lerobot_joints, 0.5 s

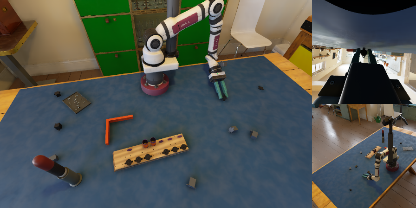R joints -96 64 108 -102 77 -31, 181 352 17, 90 0 -43, 0 100 0, 22. Camera 654 -95 614, -63 9 -77, 18 98 -3
{"j1.pos": -96.2, "j2.pos": 64.0, "j3.pos": 107.8, "j4.pos": -101.9, "j5.pos": 77.4, "j6.pos": -30.8, "grip.pos": 28}

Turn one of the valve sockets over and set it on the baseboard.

{"j1.pos": -94.3, "j2.pos": 58.4, "j3.pos": 111.3, "j4.pos": -97.6, "j5.pos": 67.5, "j6.pos": -30.8, "grip.pos": 27}
